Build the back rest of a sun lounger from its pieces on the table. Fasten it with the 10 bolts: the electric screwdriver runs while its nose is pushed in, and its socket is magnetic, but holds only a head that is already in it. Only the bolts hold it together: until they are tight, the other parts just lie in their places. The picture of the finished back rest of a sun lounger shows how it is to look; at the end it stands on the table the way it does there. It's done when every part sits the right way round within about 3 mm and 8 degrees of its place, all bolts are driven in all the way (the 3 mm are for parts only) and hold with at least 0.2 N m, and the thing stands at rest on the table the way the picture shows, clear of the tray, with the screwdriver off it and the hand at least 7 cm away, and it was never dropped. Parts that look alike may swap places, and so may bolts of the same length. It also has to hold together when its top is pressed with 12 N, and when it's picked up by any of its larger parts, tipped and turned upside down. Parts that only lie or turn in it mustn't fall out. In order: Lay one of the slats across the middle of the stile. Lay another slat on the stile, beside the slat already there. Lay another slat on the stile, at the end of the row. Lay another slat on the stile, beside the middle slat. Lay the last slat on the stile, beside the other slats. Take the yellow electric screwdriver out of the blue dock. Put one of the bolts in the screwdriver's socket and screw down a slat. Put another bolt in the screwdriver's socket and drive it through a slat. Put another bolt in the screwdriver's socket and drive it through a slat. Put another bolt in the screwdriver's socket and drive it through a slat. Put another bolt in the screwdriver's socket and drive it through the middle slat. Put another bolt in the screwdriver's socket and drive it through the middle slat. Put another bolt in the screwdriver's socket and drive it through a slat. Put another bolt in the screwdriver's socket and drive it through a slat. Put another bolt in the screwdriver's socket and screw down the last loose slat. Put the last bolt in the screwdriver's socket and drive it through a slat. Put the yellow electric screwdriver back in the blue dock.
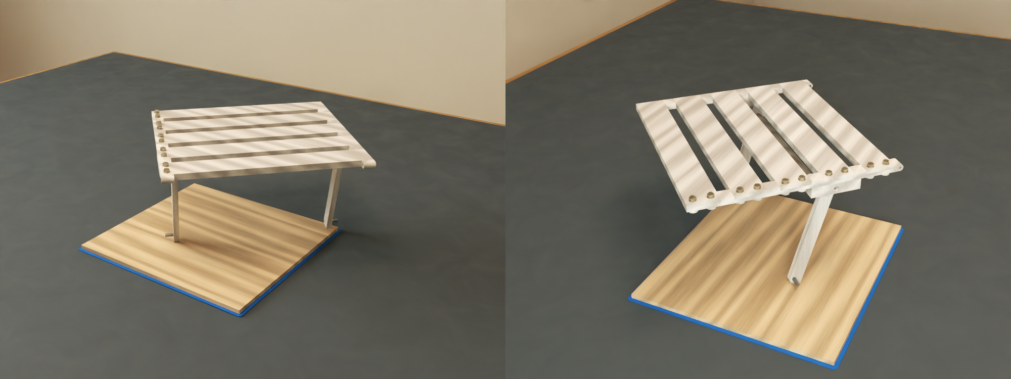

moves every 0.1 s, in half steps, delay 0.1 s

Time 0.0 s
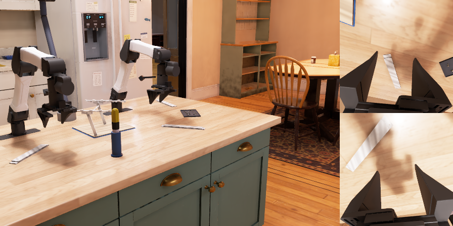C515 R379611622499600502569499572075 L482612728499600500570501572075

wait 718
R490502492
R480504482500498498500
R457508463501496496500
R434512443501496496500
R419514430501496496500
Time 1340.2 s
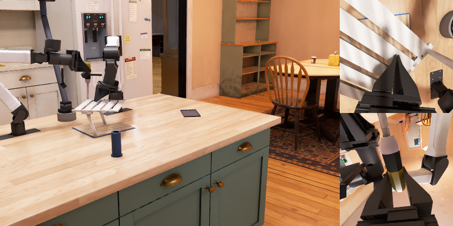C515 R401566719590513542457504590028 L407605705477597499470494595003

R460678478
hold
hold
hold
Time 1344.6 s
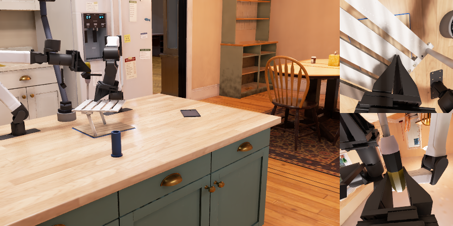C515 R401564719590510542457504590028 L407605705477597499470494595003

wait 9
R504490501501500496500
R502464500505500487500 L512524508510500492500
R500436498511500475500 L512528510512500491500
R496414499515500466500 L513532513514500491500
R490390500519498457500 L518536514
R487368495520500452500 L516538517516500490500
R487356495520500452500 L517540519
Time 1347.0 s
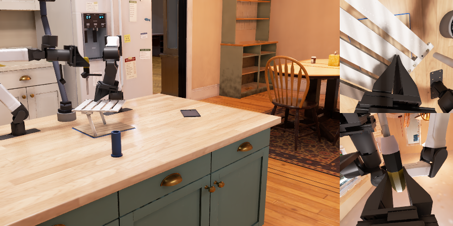C515 R400557719590505542457505590028 L408605705477597500470493595003

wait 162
L515538519
L514534515514500491500
L512524510511500493500
L507508503507500494500
L509488502501500496500
L522468505497500495500
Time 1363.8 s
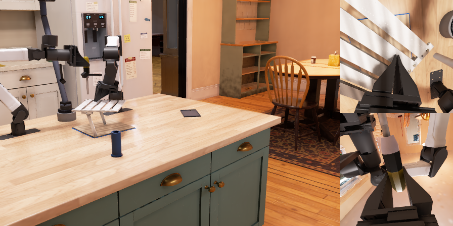C515 R400557719590505542457505590028 L407604705477597500470493595003

L538458516492504494500
L562454531490508492500
L582456547490510490500
L595462559488512490512
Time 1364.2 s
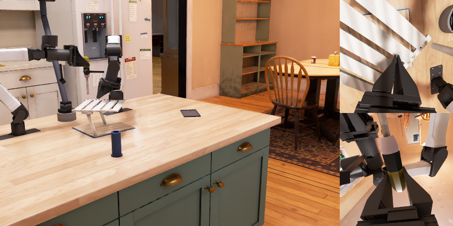C515 R400557719590505542457505590028 L412600708478598499472495596003

L603472565487516489500
L608484568489518488500
L606502572495518489500
L606514572502518491500
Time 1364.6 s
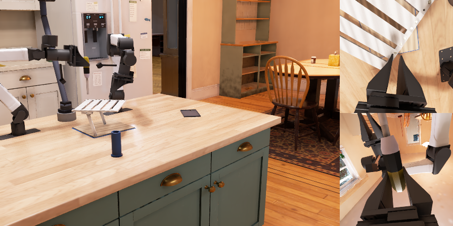C515 R400557719590505542457505590028 L429595717484598493480504598015

L605524573505520493500
L605530575507520494500
L603540577509520496500
L603544575509520496500
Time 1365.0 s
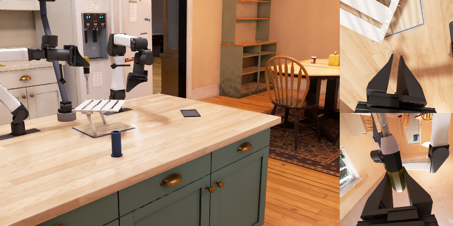C515 R400557719590505542457505590028 L447598728489599494491505599015

L601542576507520494500
L599540574505520493500
L601538574502520491500
L604536569502520489500
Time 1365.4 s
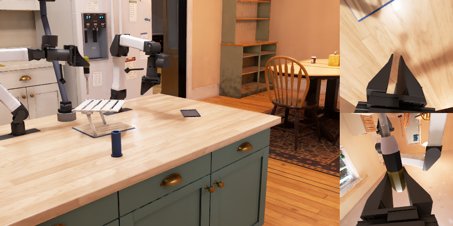C515 R400557719590505542457505590028 L465604741493600499503502600015

L606538568502520489500
L608538568502518489500
L608540568501518487500
L606544568501518487500
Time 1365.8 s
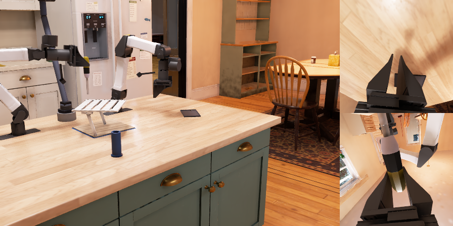C515 R400557719590505542457505590028 L482610753498600500515501599015

L604546569501520487500
L604546569501520487500
L606544570499520488500
L606544568497520488500
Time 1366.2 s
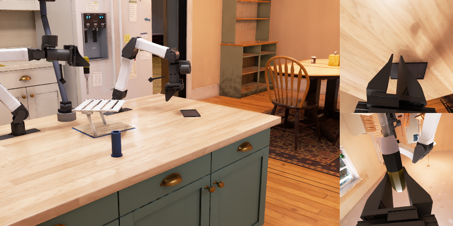C515 R400557719590505542457505590028 L499618764505600500526499596015

L608546568497520486500
L609548566497520486500
L609546564499520486500
L606544562499518486500
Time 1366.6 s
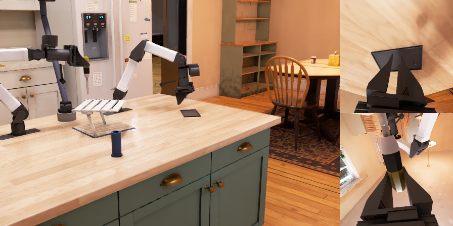C515 R400557719590505542457505590028 L516625776512599498538497593015

L590538554499516488500
L569532544498512490500
L543522529499508494500
hold
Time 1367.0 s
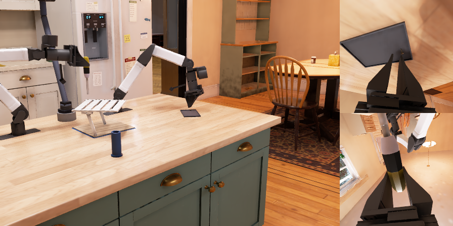C515 R400557719590505542457505590028 L532632785519598496547494588015

hold
L509506502
hold
hold
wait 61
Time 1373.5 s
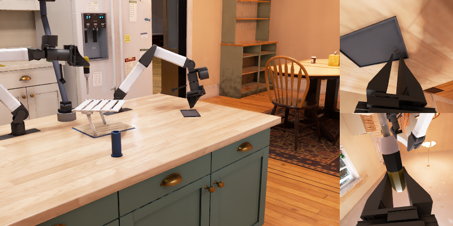C515 R400556719590505542457505590028 L533632787520598496548494588015

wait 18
L506508501
L506514499
L501520496498500500500
L497528495497500503500
L491534496
L490534494497500507500
